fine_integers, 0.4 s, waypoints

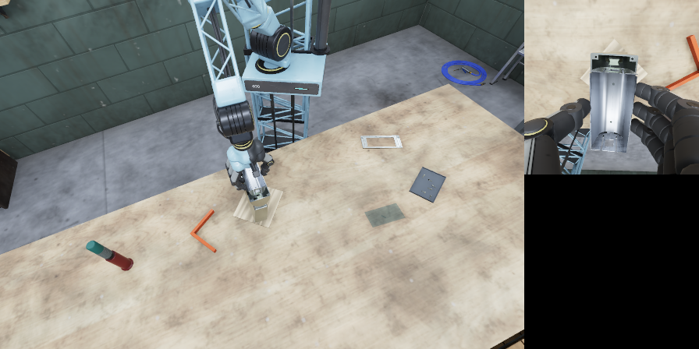R 643 39 241, -5 1 -100, 51 -86 -3, 58, tips 0 -42 176, 30 39 178, 0 39 178, -30 38 178. Base. Camera 1110 251 970, -53 -20 -82, -21 97 -10
64340,3855,24095,-30074,-8346,647,5754,0,-4221,17607,3034,3873,17817,0,3862,17780,-3034,3838,17801,0,0,0

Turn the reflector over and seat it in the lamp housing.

64432,3880,23222,-29880,-8293,1121,4307,0,-3552,17525,3034,3515,17768,0,3517,17785,-3034,3507,17811,-1,-2,0
